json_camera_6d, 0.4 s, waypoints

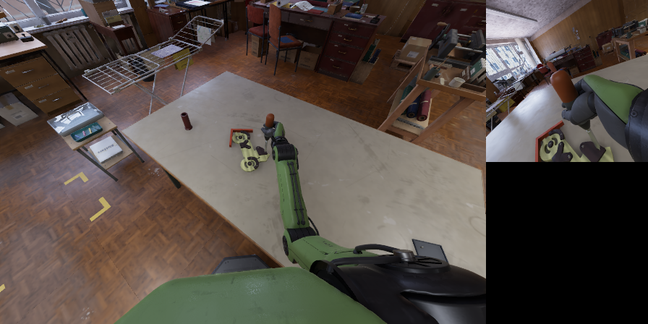R 95 -153 745, -60 -24 77, 69 -64 34, 1, tips 15 45 122, 23 62 122, 6 60 123, -10 44 57. Base. Head -5 54. Camera 1446, 0 -59 -81
{"arm": {"position": [0.095, -0.153, 0.745], "rotation": [-0.410, -0.730, -0.547, 0.691, -0.640, 0.336], "gripper": 0.001, "thumb": [0.015, 0.045, 0.122], "index": [0.023, 0.062, 0.122], "middle": [0.006, 0.060, 0.123], "ring": [-0.010, 0.044, 0.057]}, "base": [0.000, 0.000, 0.000], "head": [-0.086, 0.941]}

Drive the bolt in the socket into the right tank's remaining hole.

{"arm": {"position": [0.095, -0.152, 0.749], "rotation": [-0.414, -0.729, -0.545, 0.690, -0.642, 0.335], "gripper": 0.000, "thumb": [0.013, 0.062, 0.115], "index": [0.022, 0.057, 0.121], "middle": [0.006, 0.052, 0.119], "ring": [-0.010, 0.043, 0.056]}, "base": [0.000, 0.000, 0.000], "head": [-0.087, 0.940]}
